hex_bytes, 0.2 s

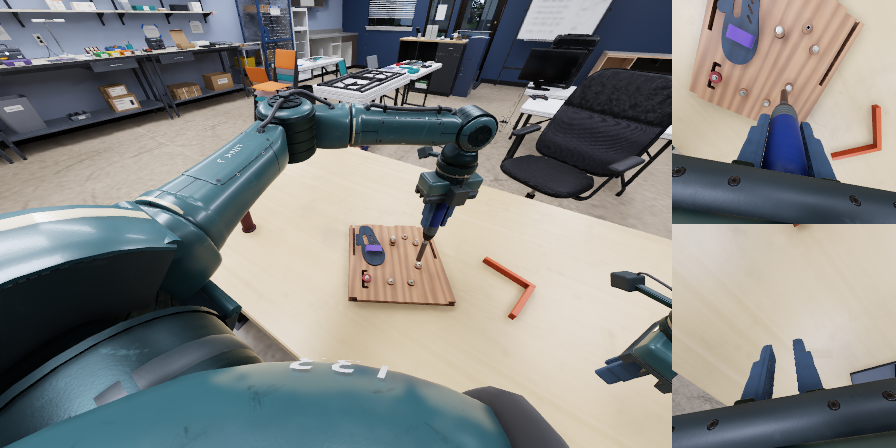R 448 419 104, 0 100 0, 90 0 43, 21. L 225 348 382, 0 100 -1, 99 0 17, 32. Base. Head 35 43. Camera 549, 0 68 73, 100 0 0

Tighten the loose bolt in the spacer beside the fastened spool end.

800800800800800800CE4861850841800800800FF8800800800800800
